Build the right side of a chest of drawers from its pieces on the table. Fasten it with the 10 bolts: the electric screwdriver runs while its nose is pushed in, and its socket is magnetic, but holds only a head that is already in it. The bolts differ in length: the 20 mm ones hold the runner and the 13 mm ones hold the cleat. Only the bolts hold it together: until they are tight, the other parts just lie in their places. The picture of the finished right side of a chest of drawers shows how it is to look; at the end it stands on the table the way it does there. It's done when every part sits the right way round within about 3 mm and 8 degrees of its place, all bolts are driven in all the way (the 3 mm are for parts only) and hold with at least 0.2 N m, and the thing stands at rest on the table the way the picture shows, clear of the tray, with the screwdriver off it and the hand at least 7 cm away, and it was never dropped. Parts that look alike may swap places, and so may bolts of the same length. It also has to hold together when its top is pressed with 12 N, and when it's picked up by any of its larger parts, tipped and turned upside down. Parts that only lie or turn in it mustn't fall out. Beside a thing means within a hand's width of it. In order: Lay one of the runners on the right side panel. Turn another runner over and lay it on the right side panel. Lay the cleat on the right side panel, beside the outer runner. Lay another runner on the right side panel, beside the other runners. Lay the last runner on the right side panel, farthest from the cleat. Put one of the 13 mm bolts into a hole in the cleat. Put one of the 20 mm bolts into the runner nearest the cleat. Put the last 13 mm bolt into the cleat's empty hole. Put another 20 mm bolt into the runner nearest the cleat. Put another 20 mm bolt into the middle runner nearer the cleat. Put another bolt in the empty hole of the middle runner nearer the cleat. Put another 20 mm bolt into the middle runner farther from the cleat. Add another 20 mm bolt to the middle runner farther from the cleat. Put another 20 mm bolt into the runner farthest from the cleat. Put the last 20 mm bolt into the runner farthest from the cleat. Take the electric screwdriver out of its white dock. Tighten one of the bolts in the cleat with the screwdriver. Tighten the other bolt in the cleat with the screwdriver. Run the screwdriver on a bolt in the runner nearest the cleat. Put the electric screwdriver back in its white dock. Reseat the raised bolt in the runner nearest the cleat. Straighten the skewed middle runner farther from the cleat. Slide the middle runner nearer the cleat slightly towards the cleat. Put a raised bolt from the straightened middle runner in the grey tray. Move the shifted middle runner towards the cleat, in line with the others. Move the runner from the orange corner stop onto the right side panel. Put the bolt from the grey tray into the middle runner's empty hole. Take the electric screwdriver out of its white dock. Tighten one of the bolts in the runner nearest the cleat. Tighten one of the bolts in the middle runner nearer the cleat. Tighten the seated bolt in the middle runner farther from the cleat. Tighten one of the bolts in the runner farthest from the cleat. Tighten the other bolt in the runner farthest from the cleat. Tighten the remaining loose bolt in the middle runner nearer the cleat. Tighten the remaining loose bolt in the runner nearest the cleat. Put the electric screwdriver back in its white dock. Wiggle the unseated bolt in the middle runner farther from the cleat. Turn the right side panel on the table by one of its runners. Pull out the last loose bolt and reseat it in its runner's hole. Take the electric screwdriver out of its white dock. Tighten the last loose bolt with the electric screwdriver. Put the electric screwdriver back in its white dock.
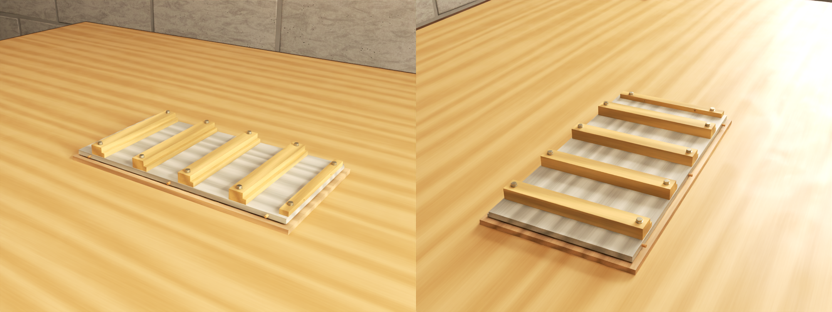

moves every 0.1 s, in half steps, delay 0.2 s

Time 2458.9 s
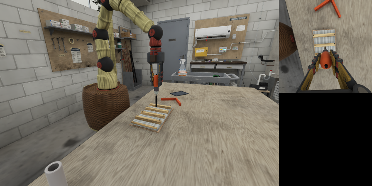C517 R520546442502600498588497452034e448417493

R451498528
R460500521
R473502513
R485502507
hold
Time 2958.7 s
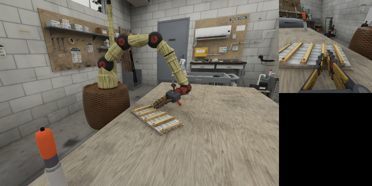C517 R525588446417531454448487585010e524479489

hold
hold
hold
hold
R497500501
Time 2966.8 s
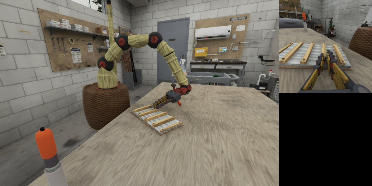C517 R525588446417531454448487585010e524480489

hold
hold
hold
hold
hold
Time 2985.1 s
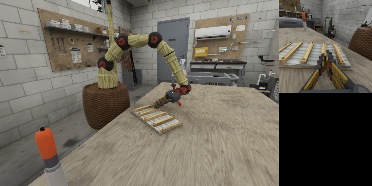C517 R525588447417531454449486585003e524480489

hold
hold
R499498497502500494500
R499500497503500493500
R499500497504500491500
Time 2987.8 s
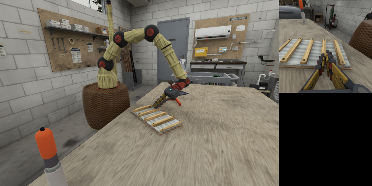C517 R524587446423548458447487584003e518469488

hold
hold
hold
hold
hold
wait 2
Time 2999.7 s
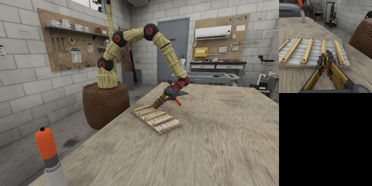C517 R524587446424551459446487583003e517467488

R499500497505500493500
R499500497505500493500
R499500497505500491500
R497500497505500491500
R497500497505498491500
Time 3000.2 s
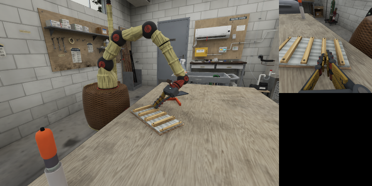C517 R524587446427556461446487583003e515464487

R497500497505498493500
R496500499505500493500
R496500499505500491500
hold
hold
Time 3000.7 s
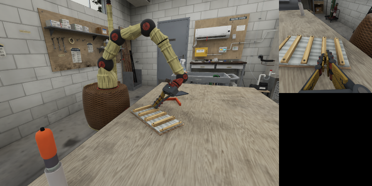C517 R523587446430561463445488583003e512460487

hold
hold
hold
hold
hold
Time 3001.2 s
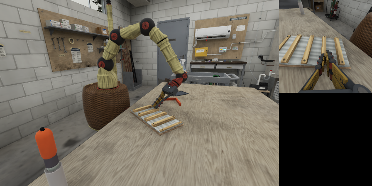C517 R523587446431563463445488582003e511459487

hold
hold
hold
hold
hold
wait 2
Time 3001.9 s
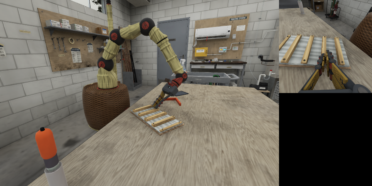C517 R523587446431563463444488582003e511459487

hold
hold
hold
R498502499501500498500
hold
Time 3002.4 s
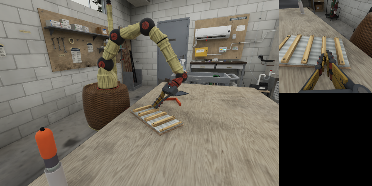C517 R523587446431563463444488582003e511459487

hold
hold
hold
hold
hold
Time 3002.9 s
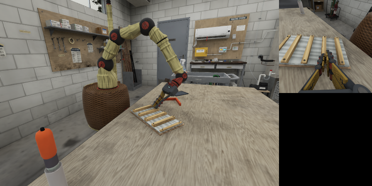C517 R523587446432563463445488582003e511459487

hold
hold
hold
hold
hold
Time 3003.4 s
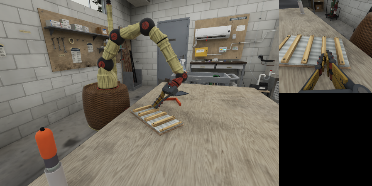C517 R523587446431563463445488582003e511459487

hold
hold
hold
hold
hold
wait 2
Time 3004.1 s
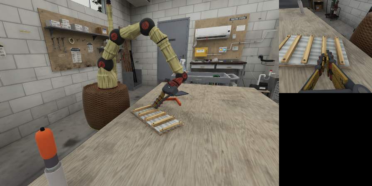C517 R523587446432563463445488582003e511459487

hold
hold
hold
hold
hold
hold
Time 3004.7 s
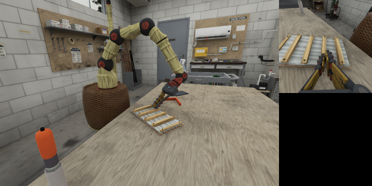C517 R524587446432563463445488582003e511459487

hold
hold
hold
hold
hold
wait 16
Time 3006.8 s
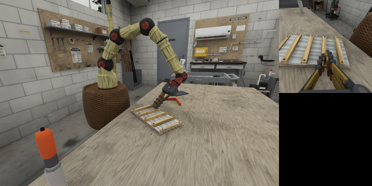C517 R524587446432563463444488582003e511459487

hold
hold
hold
hold
hold
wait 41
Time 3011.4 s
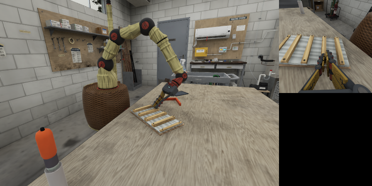C517 R524587446432563463444488582003e511459487

hold
hold
hold
hold
hold
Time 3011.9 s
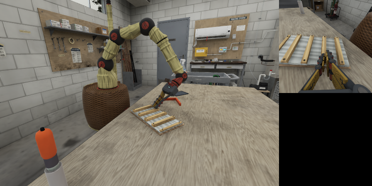C517 R524587446432563463444488582003e511459487

hold
hold
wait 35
R497500497501500498503
hold
hold
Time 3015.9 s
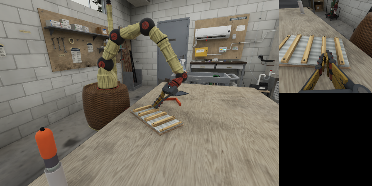C517 R524587446432563463445488582003e511459487

hold
hold
hold
hold
hold
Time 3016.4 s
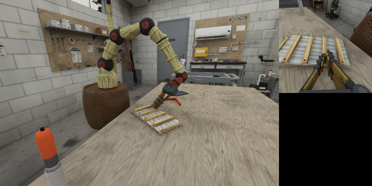C517 R524587446432564463444488582007e511459487

hold
hold
hold
hold
hold
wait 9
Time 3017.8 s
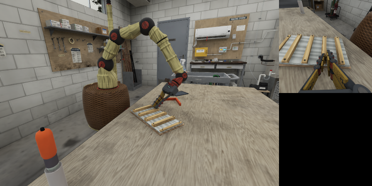C517 R524587446432564463444488582007e511458487

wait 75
R496500499500500500503
R496500499500500500503
R496500499502500501503
R496500499502500501503
hold
R494502498500500500496
hold
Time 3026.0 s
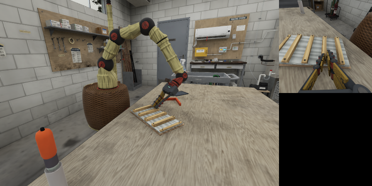C517 R524587446432563464444488582010e511459487

hold
hold
R494500500500500500504
R496500499501500498508
hold
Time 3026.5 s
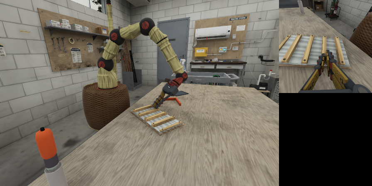C517 R524587446432563464445487582004e511459487

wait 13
R498498499
R498496499
R498494499
R500492500
R502490501
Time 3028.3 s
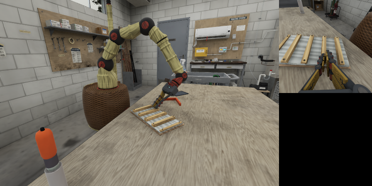C517 R523587446432564464445487582003e510458487

R506492502
R509494505
R510496506
R510498506
R507496505
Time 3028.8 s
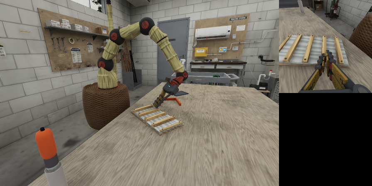C517 R525586447432564464445487582003e511458488

hold
hold
hold
hold
R498498499
